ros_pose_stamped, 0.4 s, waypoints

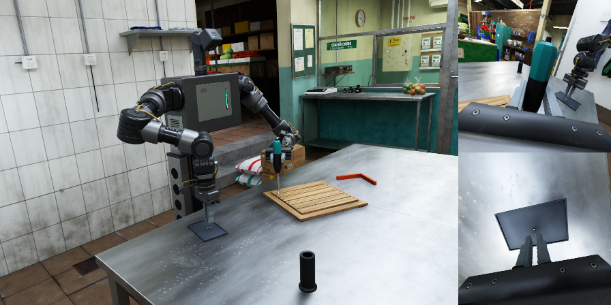R 463 -361 43, 1 1 -100, -98 22 0, 10. L 507 -11 188, 57 -82 0, -82 -57 0, 32. Base. Camera 1369 -1083 588, -71 66 -25, 69 72 -7
right_pose: {position: {x: 0.4630, y: -0.3607, z: 0.0429}, orientation: {x: -0.626, y: 0.780, z: 0.001, w: 0.004}}
right_gripper: {position: 0.0099}
left_pose: {position: {x: 0.5068, y: -0.0112, z: 0.1878}, orientation: {x: 0.628, y: -0.326, z: 0.626, w: 0.326}}
left_gripper: {position: 0.0319}
base: {forward: 0.0000, left: 0.0000, turn_left: 0.000}

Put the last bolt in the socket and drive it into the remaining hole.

right_pose: {position: {x: 0.4627, y: -0.3607, z: 0.0430}, orientation: {x: -0.626, y: 0.780, z: 0.001, w: 0.004}}
left_pose: {position: {x: 0.5063, y: -0.0116, z: 0.1832}, orientation: {x: 0.630, y: -0.326, z: 0.625, w: 0.325}}
left_gripper: {position: 0.0004}
base: {forward: 0.0000, left: 0.0000, turn_left: 0.001}
